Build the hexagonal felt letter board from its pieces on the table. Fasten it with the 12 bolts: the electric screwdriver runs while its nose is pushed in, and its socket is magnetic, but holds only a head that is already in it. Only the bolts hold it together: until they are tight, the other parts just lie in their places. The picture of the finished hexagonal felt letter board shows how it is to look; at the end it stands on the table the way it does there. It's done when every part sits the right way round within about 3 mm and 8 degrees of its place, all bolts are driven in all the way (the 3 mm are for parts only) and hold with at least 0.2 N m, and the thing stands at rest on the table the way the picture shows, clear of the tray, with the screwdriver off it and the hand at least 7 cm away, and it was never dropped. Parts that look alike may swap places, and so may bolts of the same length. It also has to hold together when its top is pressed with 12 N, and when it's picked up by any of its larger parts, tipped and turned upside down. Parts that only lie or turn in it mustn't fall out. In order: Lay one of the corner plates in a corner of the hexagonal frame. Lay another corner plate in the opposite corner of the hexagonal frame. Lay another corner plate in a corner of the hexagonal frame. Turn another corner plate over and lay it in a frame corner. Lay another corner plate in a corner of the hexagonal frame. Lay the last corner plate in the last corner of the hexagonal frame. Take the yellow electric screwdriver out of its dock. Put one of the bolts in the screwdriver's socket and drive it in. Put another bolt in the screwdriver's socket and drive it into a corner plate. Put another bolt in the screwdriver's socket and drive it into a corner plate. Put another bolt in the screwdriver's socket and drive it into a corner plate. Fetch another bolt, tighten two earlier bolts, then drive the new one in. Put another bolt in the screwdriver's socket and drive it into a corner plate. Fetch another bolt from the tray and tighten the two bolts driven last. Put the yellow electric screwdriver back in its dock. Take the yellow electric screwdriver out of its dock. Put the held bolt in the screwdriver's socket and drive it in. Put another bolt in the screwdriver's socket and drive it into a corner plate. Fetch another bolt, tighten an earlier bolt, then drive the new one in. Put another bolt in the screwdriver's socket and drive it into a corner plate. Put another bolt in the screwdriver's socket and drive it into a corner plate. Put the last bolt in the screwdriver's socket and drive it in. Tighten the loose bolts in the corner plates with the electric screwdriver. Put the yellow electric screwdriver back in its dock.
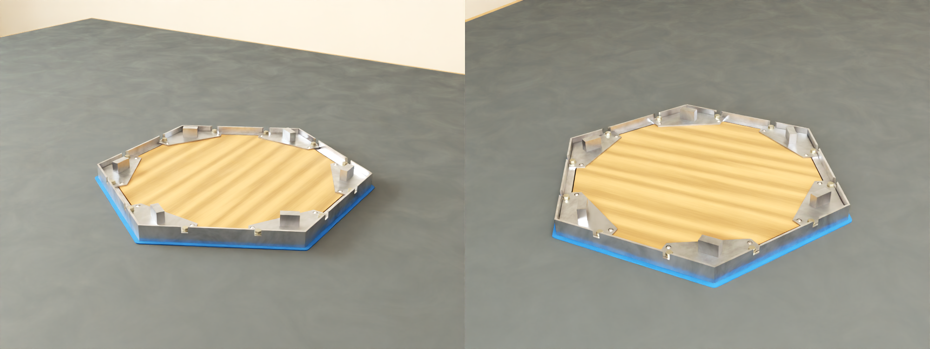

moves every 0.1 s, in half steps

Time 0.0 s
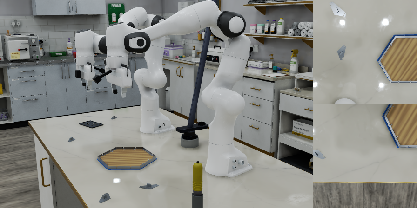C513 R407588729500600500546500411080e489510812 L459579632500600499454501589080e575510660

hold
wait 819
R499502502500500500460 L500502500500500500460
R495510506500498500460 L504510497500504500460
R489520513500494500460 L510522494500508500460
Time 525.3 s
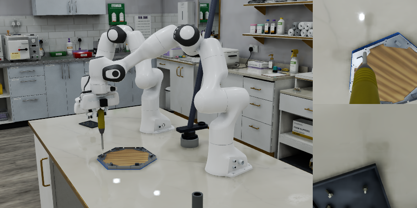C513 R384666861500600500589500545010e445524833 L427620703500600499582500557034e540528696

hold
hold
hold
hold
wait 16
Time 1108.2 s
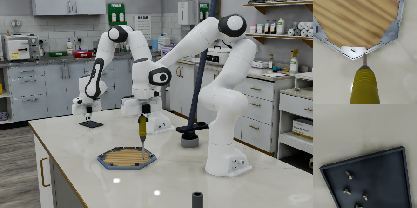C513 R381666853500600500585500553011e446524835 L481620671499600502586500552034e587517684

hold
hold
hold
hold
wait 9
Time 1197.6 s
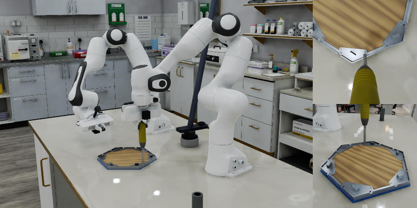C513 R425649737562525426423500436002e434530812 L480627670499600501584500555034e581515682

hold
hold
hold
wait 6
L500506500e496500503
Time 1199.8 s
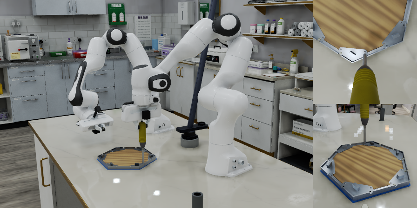C513 R425649737562525426423500436002e434530812 L480627670499600501584500555034e581515683

hold
hold
hold
hold
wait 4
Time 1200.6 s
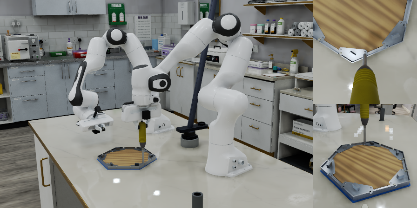C513 R425649737562525426423500436002e434530812 L480627670499600501584500555034e581515683

hold
hold
hold
hold
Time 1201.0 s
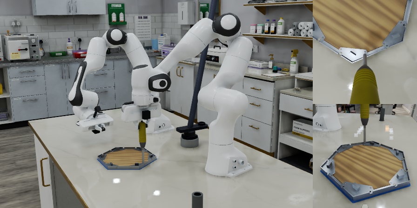C513 R425649737562525426423500436002e434530812 L480627670499600501584500555034e581515683

hold
hold
hold
hold
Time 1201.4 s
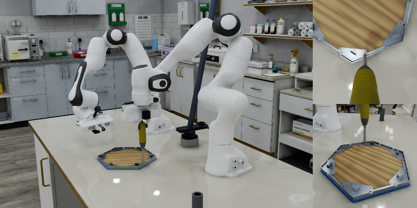C513 R425649737562525426423500436002e434530812 L480627670499600501584500555034e581515683

hold
L500504500
L500510500
L500510500
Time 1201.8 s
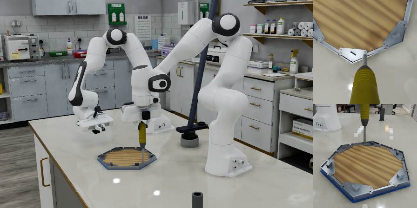C513 R425649737562525426423500436002e434530812 L480628670499600501584500555034e581515683

L502502501
L502496501
L500496500
hold
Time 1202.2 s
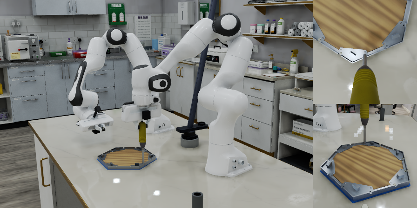C513 R425649737562525425423500436002e434530812 L480627670499600501584500555034e581515683

hold
hold
hold
hold
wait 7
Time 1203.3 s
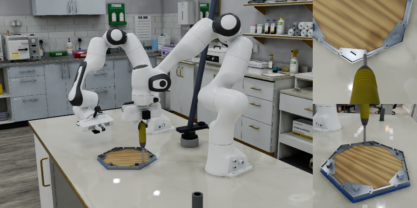C513 R425649737562525426423500436002e434530812 L480627670499600501584500555034e581515683

hold
hold
hold
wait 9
L500504500
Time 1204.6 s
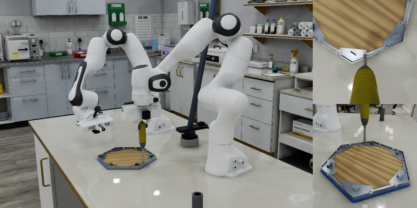C513 R425649737562525425423500436002e434530812 L480627670499600501584500555034e581515683

L500510500
hold
L500500500
L500496500
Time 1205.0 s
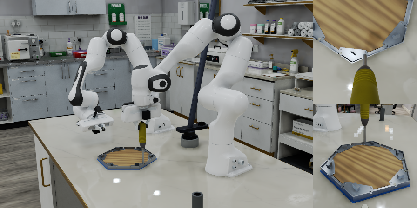C513 R425649737562525426423500436002e434530812 L480627670499600501583500556034e581515683

L500498500
hold
hold
hold
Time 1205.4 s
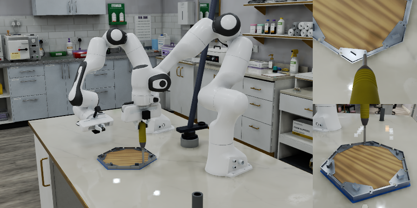C513 R425649737562525426423500436002e434530812 L480627670499600502584500555034e581515683

hold
hold
L500500500
hold
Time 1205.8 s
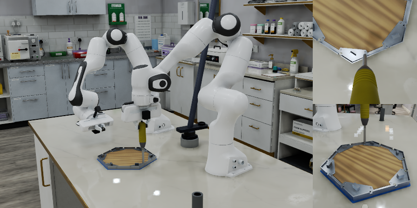C513 R425649737562525426423500436002e434530812 L480627670499600502584500555034e581515683

hold
hold
hold
hold
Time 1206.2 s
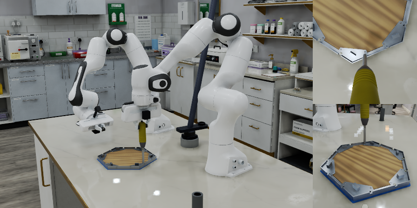C513 R425649737562525426423500436002e434530812 L480627670499600502584500555034e581515683

hold
hold
hold
hold
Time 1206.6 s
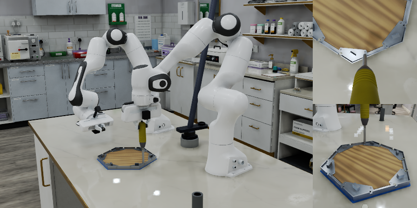C513 R425649737562525426423500436002e434530812 L480627670499600502584500555034e581515683

hold
hold
hold
hold
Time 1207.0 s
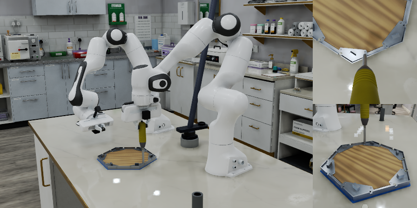C513 R425649737562525426423500436002e434530812 L480627670499600502584500555034e581515683

hold
hold
hold
hold
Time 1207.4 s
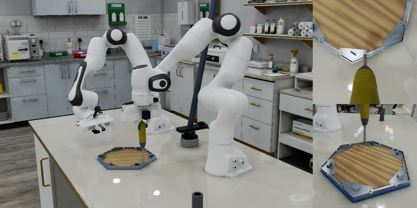C513 R425649737562525426423500436002e434530812 L480627670499600502584500555034e581515683

hold
L500504500
L502512501
L500510500
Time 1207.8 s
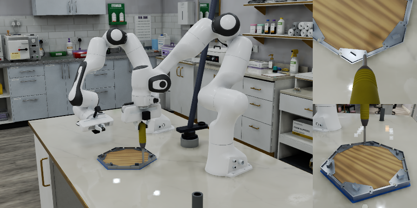C513 R425649737562525426423500436002e434530812 L480628670499600502584500555033e581515682

L500498500
L500494500
hold
hold
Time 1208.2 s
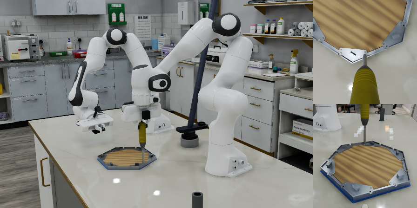C513 R425649737562525425423500436002e434530812 L480627670499600502584500555034e581515682

hold
L500500500
hold
hold
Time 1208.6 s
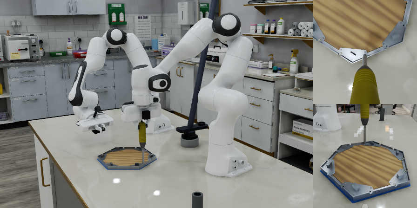C513 R425649737562525426423500436002e434530812 L480627670499600502584500555034e581515682

hold
hold
hold
hold
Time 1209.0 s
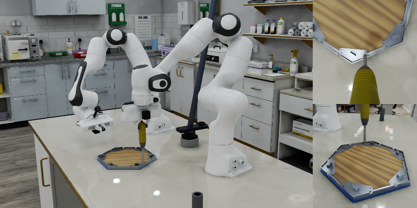C513 R425649737562525426423500436002e434530812 L480627670499600502584500555034e581515682

hold
hold
hold
hold
